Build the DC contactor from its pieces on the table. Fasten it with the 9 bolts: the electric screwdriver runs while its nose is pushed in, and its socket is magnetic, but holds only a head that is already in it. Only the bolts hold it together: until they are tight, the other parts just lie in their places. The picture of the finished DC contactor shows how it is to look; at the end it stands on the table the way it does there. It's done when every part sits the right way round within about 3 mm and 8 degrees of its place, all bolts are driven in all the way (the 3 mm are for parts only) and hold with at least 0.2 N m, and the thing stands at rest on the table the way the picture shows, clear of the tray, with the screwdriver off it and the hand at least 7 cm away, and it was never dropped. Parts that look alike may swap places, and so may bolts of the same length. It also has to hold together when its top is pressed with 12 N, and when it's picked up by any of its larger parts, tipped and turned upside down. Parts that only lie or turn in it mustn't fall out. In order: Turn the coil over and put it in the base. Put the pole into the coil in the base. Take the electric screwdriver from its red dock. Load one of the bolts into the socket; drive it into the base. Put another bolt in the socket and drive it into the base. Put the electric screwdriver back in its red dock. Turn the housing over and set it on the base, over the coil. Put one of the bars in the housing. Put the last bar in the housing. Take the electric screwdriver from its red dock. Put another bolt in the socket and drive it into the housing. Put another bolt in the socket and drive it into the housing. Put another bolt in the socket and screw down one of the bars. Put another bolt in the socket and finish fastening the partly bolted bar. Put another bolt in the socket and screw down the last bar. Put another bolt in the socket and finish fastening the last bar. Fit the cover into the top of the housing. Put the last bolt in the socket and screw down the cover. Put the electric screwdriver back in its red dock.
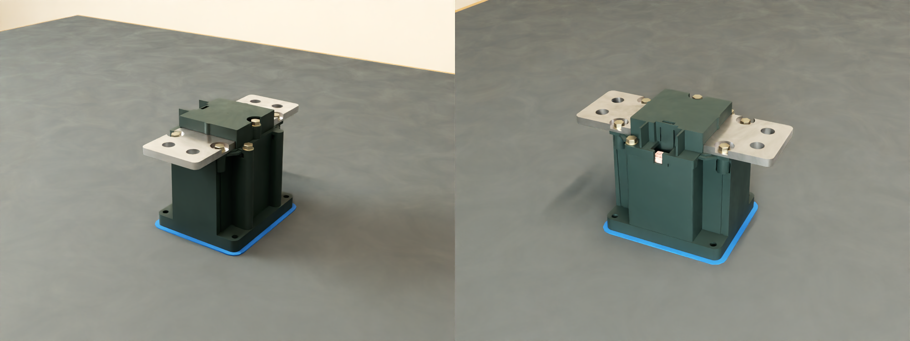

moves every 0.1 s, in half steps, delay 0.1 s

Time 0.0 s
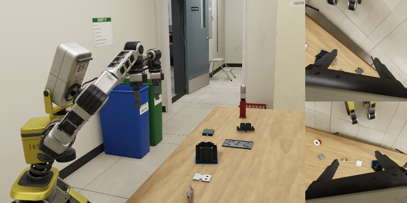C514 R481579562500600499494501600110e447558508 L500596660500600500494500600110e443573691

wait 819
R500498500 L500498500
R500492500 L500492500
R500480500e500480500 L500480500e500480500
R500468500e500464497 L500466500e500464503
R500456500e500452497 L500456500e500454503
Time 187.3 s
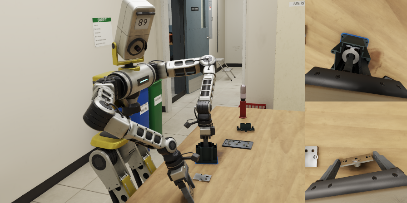C514 R528661523540591494484500401098e452571502 L556655608503600496515504599017e570559667

L500502500
R500500500
hold
R500500500500500500474
hold
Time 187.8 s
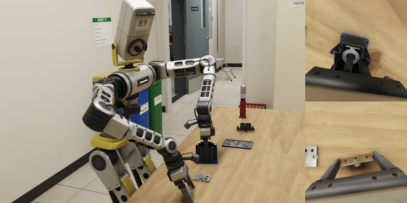C514 R528661523540591494484500401098e451571502 L556656608503600496515504599017e570560667

hold
hold
hold
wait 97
L500500500500500500515
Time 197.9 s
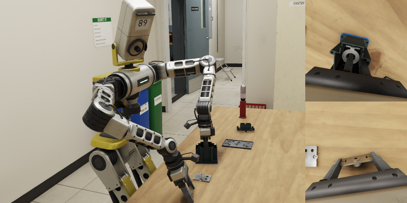C514 R528661523540591494484500401085e451571502 L556656608503600496515504599017e570560667

L500500500500500500503
R500492500 L502500511
R500478500 L501498510
R504458510504494499500 L501490504
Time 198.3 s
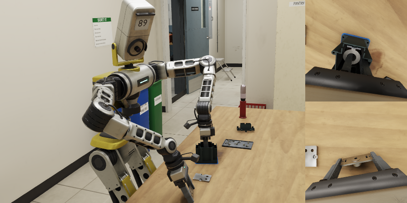C514 R528661523540591494484500401085e451571502 L556655607503600495515504599022e570560667

R509438530514482495500 L501476501
R514428554524468491500 L501464501
R519430569532458487500 L500456503
R523436579536454480500 L500452500
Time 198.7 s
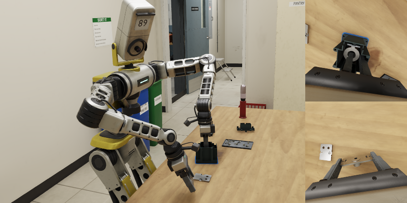C514 R530649529543590508497510401085e446567501 L556651608503600496515504599020e569557669

R524438583536454478500 L499450493499500501500
R524438586535454473500 L495446477497508511528
R526440588535456470500 L492440456495520527500
R524444583534460472500 L489438434490528539500
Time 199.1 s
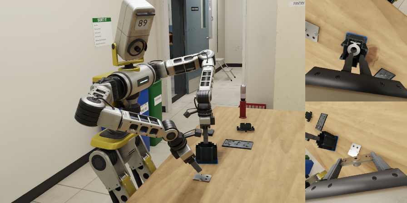C514 R535636547546576545533533411085e445567501 L555640606500600495517505598022e569552671

R523452576531466475500 L484440420485534546500
R517464560522478480500 L484442414481536547500
R512478540512488489500 L481444411478534547500
R507490523e514498501 L480448410475532547500
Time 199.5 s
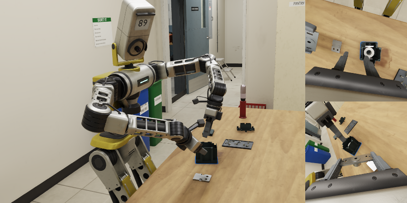C514 R539626562544555570559542430085e450573502 L553627590467594489535523591048e569558666

R502498509501498499500 L479454408472530544500
L477466418474524537500
R499500499 L475484437482516525500
L477500456488508514500
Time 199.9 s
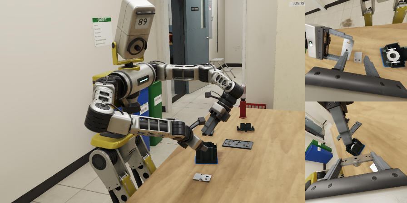C514 R540625565544553573561542433085e452573502 L548617571436575483541551575048e566568650

L478514476
L479520489
L482518495
L487512495
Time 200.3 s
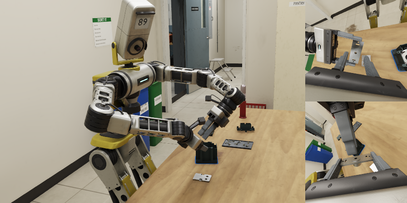C514 R540624565544553573561542433085e452573502 L543619565431570482541558571048e563572644

L496506498
hold
hold
L500500500
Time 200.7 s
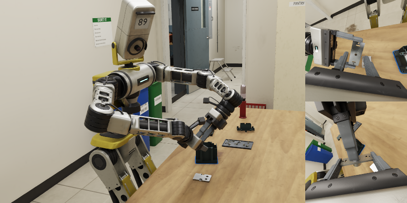C514 R540624565544553573561542433085e452573502 L542620564431571482541558571048e563573644

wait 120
L493506498
L486512497
L486514497
L489510497500498503500
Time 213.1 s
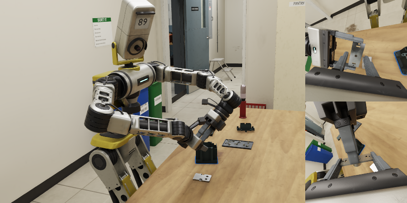C514 R540624565544553573561542433085e452573502 L540622564432571482541558571048e562574644

L493506498
L497502500500500500500
hold
hold
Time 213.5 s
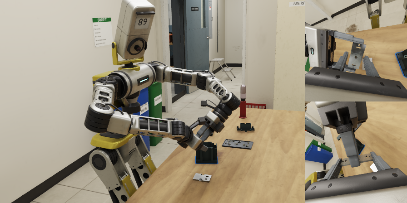C514 R540624565544553573561542433085e452573502 L539623563431570481540558571048e562575644

L500500500500500500475
hold
hold
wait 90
R500500500500500500514
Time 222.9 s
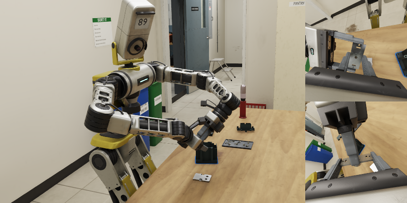C514 R540624565544553573561542433085e452573502 L539623563431570482540558571036e562575644

hold
hold
hold
R497498497
R493492490
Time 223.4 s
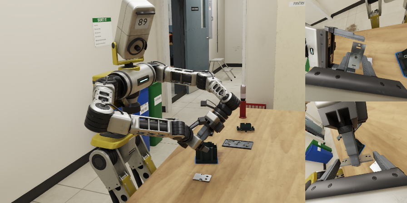C514 R540624565544553573561542433099e452573502 L539623563431570482540558571036e562575644

R488484478
R480476467
R475470461 L503496503
R474468459 L511494512501498499500
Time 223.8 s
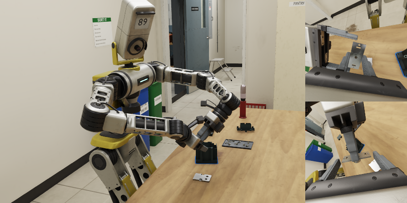C514 R538621561544553573561542433099e447571502 L539623563431570482540558571036e562575644

R476472462 L521494529506492492500
R483480472 L531502555514484477500
R491488484 L536510578521474464500
L534520588525468459500
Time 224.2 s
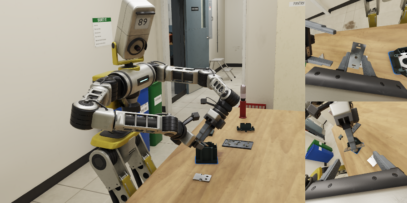C514 R533616553544553573561542433099e439569502 L543623570438577481540551576036e566571651

R499498499 L533526589523466457500e515432573
L533530589520464457500
L531532588518464457500
L527540583515464460500
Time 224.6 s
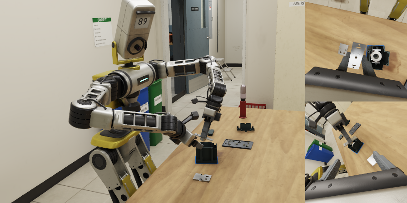C514 R532615552544553573561542433099e439569502 L550628589470594484530525592036e570557667

L522542569510470466500
L514542545507482480500e497488511
L507538523503492492500
L502530509
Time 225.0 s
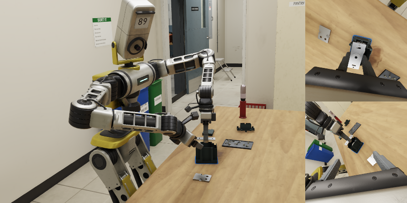C514 R532615552544553573561542433099e439569502 L555637603496599488515513598036e569551674

L500520503
L500510500
hold
hold
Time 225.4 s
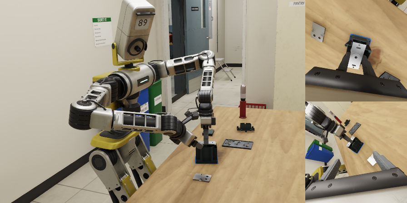C514 R532615552544553573561542433099e439570502 L555642604498599488514512598036e569553673

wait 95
L500504500
L499512499
L500520497
L501524499499500499500
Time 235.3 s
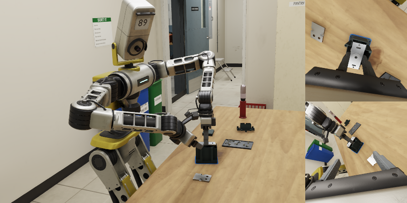C514 R532615552544553573561542433099e439570502 L555643604498599488514512598036e569554673

L500522500
L500518500
L500512497
L499506499
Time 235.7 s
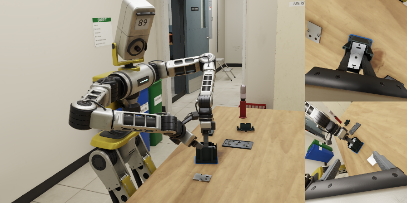C514 R532615552544553573561542433099e439570502 L555648604498599488514512598036e570557671

L500504500
L500502503
hold
L500500503
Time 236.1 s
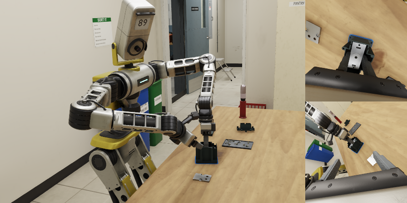C514 R532615552544553573561542433099e439570502 L555649604498599488514512598036e570558671

hold
L501500501
L500500500503500500500
L500502500507500499500
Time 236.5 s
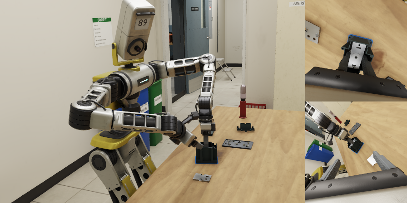C514 R532615552544553573561542433099e439570502 L555649604498599488514512598036e570558671

L500502497507500499500
hold
hold
hold
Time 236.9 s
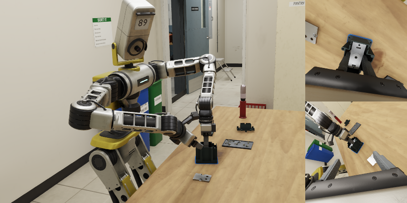C514 R532615552544553573561542433099e439570502 L555650604498600492514508599036e570558669

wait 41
L499502501
L499506501
L499510501
L500508500
L500506500
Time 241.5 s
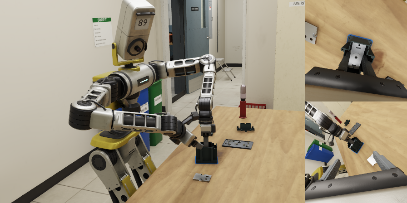C514 R532615552544553573561542433099e439570502 L555651604499600491514509599036e570558669

L500506500
hold
hold
hold
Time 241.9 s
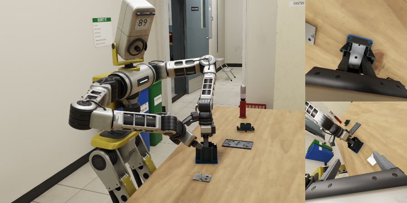C514 R532615552544553573561542433099e439570502 L555652604499600492514509599036e570559668

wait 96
L500502500500500500514
L501502501500500500503
L500500497
L500500503
L500496503
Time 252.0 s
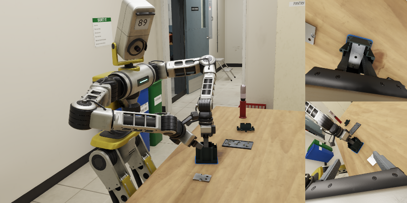C514 R532615552544553573561542433099e439570502 L555652604499600491514509599038e570559669

L500486503
L501474501
L500464503e498472507
L498456504
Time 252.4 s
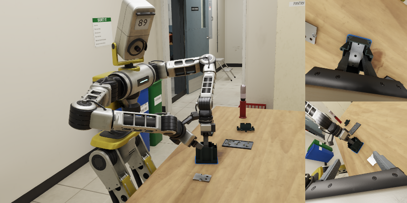C514 R532615552544553573561542433099e439570502 L555649605499600492514509599039e570557670

L507456510501500501500
L515462522
L528470542502492509500
L537476564503484519500
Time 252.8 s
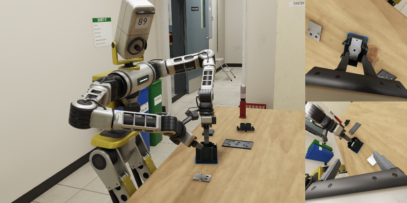C514 R532615552544553573561542433099e439569502 L557640607498600492514508599039e569552674

L543482574503474530500
L539488575502466538500
L535492571502462541500
L532492568501460543500
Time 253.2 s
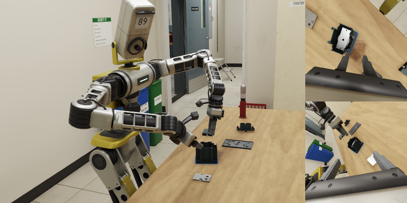C514 R532615552544553573561542433099e439569502 L565636622480598492494507600039e568554692

L532490565498458542500
L532492565495458542520
L534492564491458541500e481522550
Re500500500 L534492564490458539500
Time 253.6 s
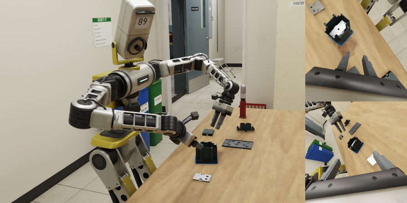C514 R532615552544553573561542433099e439569502 L572634636454587480463502593040e564560706

L534494564490456536500
L534494564488454535500
L537490564486452532500e476514539
L538494565484452530500
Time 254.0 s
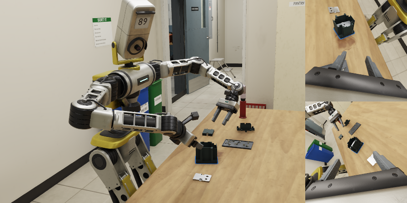C514 R532615552544553573561542433099e439569502 L580632650443569455435495576059e559566716

L540494564483452526500
L538494565483450523500
L541494566483448520500
L542496567484446518500
